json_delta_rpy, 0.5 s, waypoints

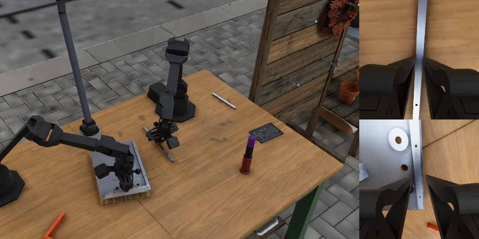R 415 -81 832, -2 1 -100, 93 -38 -2, 23. L 230 231 776, -26 3 -96, 12 99 0, 11. Camera 1455 -764 2194, -58 52 -63, 63 77 7

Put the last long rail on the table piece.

{"right": {"position": {"x": 0.7, "y": 0.6, "z": 12.8}, "rotation": {"roll": 0.1, "pitch": -0.8, "yaw": 0.4}}, "left": {"rotation": {"roll": -0.2, "pitch": -0.7, "yaw": -0.1}, "grip": 0.02}}
